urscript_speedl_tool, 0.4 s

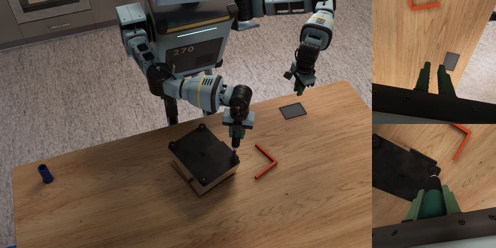R 165 1241 923, 1 100 0, 98 -1 -22, 32. L 434 1232 1136, 1 100 0, -31 1 95, 16. Base. Camera 2300, -2 79 62, 100 2 0

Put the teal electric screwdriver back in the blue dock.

speedl(in_tool([0.001, -0.001, -0.008, 0.00, 0.00, 0.00]), a=5) # right
rq_move(255) # right
speedl(in_tool([0.000, 0.000, 0.000, 0.00, 0.00, 0.00]), a=5) # left
rq_move(218) # left
set_base([0.000, 0.000, 0.000])
